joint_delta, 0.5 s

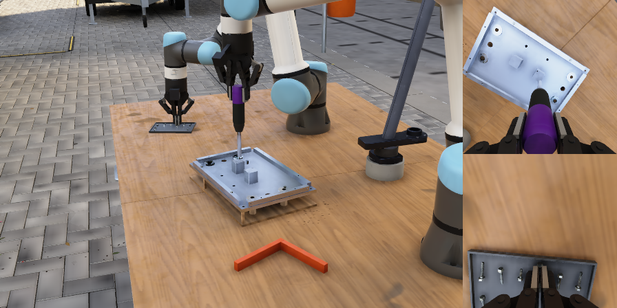R joints -39 12 131 145 89 -114, 483 -588 788, 4 -1 -100, -96 26 -4, 2. L joints 42 11 91 102 90 87, 389 -56 1018, 0 0 -100, 70 -71 0, 31. Camera 708 1235 1393, -21 -90 -38, -97 24 -4

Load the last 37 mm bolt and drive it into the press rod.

R500501500501500500498 L500500506507500500469
